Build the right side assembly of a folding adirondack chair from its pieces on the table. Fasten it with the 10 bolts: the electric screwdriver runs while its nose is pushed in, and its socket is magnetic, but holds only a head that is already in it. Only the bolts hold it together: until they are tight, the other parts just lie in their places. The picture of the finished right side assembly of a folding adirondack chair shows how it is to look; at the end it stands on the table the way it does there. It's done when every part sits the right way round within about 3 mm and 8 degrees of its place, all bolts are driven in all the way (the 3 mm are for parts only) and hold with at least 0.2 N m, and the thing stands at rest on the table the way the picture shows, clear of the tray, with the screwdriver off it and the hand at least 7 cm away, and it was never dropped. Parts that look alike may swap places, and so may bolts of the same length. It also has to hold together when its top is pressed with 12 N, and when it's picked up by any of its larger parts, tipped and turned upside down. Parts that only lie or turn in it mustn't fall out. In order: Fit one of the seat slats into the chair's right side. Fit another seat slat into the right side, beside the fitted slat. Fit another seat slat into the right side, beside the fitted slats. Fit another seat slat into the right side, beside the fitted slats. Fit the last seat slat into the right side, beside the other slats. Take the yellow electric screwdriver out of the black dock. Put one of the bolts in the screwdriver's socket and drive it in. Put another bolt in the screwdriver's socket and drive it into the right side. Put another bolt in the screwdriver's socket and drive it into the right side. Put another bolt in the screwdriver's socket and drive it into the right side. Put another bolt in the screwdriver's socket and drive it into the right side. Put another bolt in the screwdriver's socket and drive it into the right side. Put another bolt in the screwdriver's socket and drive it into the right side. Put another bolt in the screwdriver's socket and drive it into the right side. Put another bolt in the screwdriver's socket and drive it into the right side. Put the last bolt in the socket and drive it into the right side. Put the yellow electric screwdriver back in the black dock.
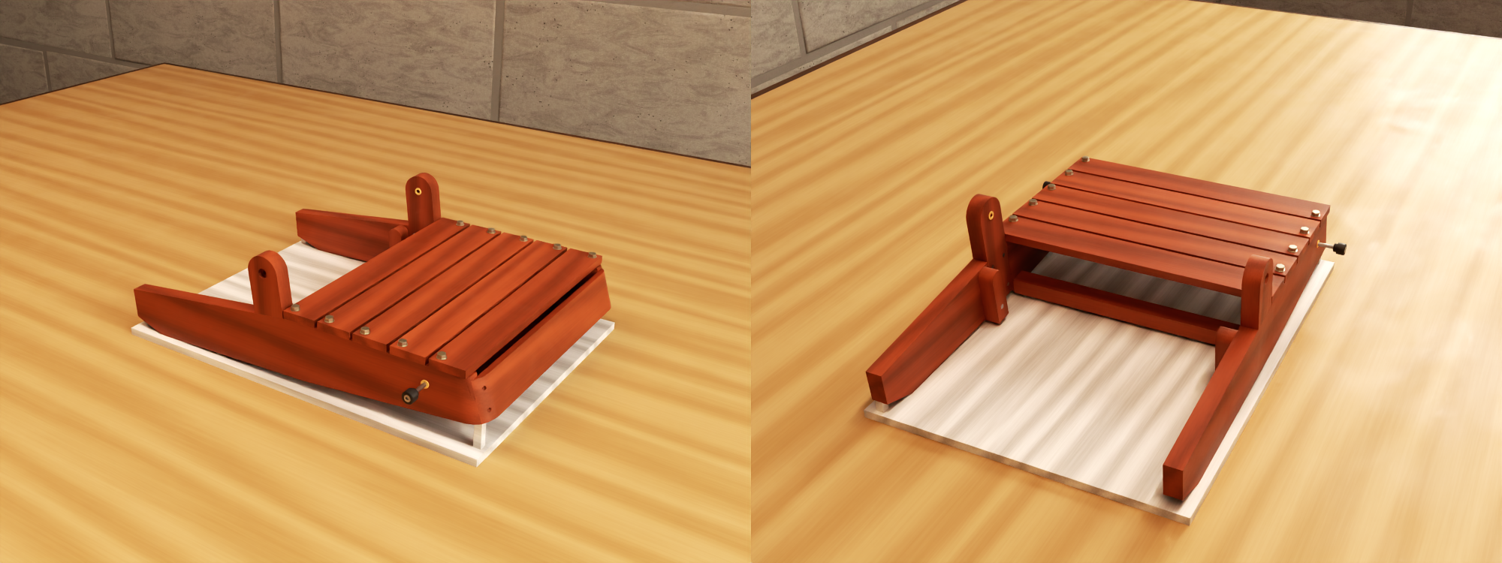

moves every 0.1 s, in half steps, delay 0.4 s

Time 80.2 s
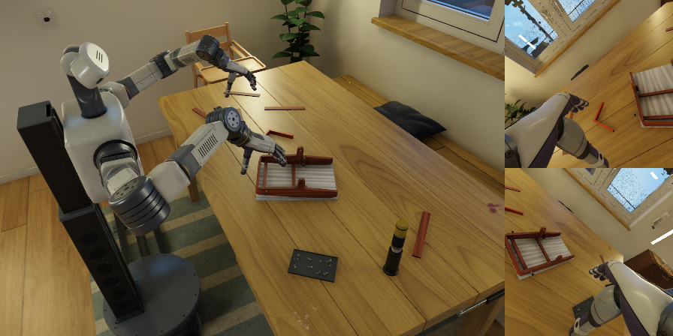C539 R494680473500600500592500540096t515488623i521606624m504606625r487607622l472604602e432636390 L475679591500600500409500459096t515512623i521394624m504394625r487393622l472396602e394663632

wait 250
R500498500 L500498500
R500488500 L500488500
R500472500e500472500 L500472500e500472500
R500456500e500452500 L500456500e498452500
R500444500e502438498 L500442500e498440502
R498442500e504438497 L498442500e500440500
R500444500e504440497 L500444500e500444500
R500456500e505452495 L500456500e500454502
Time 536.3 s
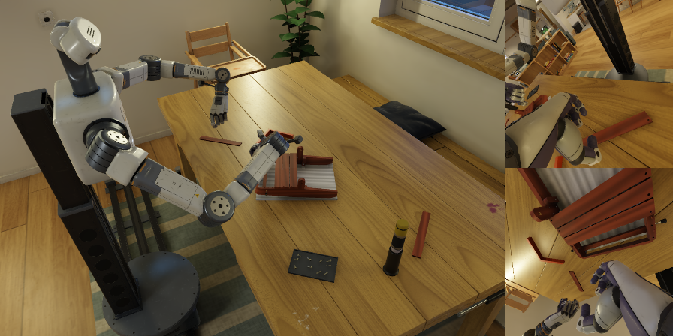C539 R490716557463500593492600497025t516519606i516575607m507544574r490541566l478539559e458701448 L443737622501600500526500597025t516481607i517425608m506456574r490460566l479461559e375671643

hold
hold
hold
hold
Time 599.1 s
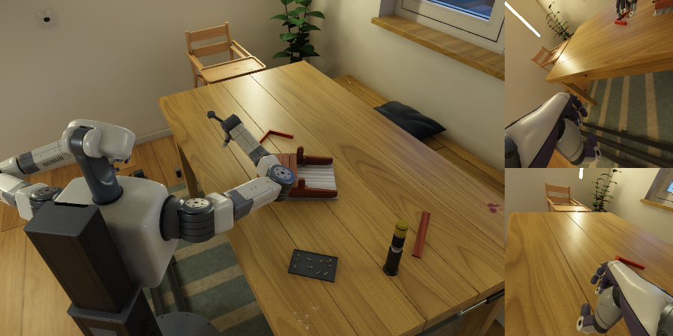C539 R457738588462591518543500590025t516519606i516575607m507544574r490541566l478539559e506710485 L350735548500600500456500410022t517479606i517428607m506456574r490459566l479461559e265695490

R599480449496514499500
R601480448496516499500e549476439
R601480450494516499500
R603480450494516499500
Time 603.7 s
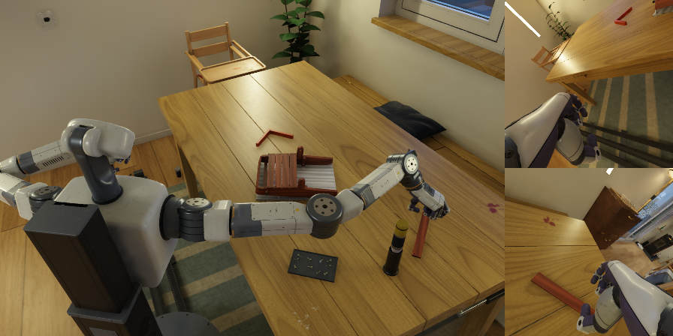C539 R625737465500600500590500456025t516519606i516575607m507544574r490541566l478539559e534692428 L350735548500600500456500410022t517479606i517428607m506456574r490459566l479461559e265695490

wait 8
R500510500
R500522500500502500500
R504544501
R509562503500502500500
R511572502500504500500
R508572501
R504560499
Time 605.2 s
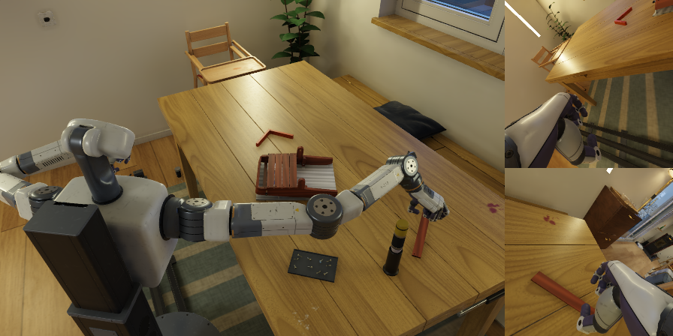C539 R625739465500600500590500456025t516519606i516575607m507544574r490541566l478539559e534693428 L350735548500600500456500410022t517479606i517428607m506456574r490459566l479461559e265695490

R502548498
R500534500
R500526502
R500518502
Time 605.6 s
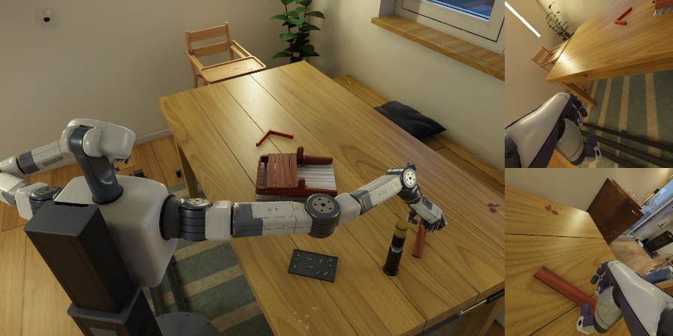C539 R626753466500600500589500454025t516519606i516575607m507544574r490541566l478539559e533697433 L350735549500600500456500410022t517479606i517428607m506456574r490459566l479461559e265695490

R500514502
R500510500
R500508498
R500506498
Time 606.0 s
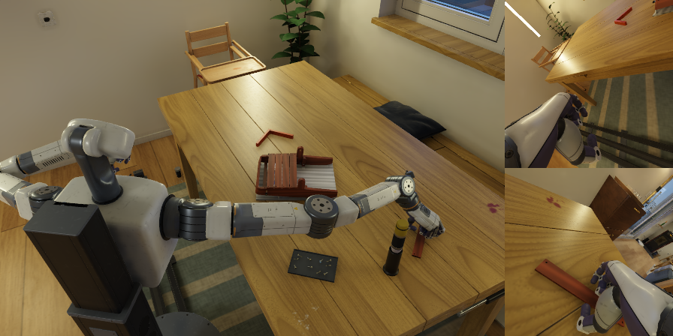C539 R627760466500600500589500454025t516519606i516575607m507544574r490541566l478539559e532700436 L350735548500600500456500410022t517479606i517428607m506456574r490459566l479461559e265695490

hold
Ri500500501
hold
Rt501500500
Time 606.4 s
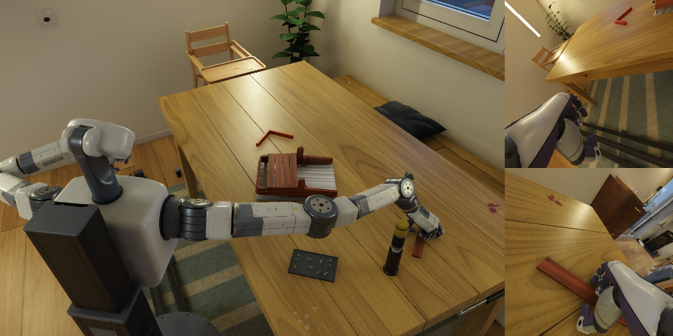C539 R627762466500600500589500454025t516519606i516575607m507544574r490541566l478539559e532701437 L350735548500600500456500410022t517479606i517428607m506456574r490459566l479461559e265695490

hold
hold
hold
R498506500
R498508500
R500510500i499500502
R500510500
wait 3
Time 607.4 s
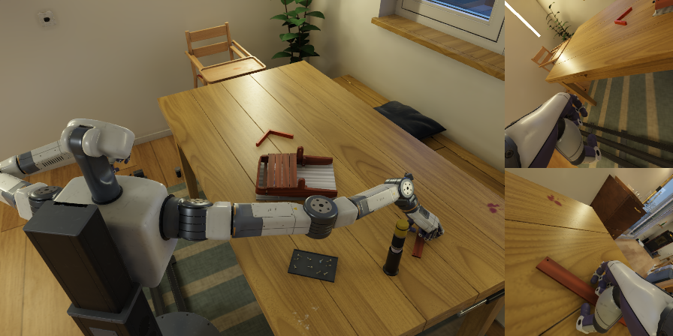C539 R627762466500600500589500454025t517519606i517575607m507544574r490541566l478539559e532701436 L350735548500600500456500410022t517479606i517428607m506456574r490459566l479461559e265695490

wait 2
Rt500501500i500499501
Rt500504499i501496499m500500499r500500499l501500499
R498510500t500508499i501492498m500500497r500500497l501500497
Rt500508499i501491498
Rt501508499m500500497r500500497
Rt501508499i501495499m500500497r500500497l500500498
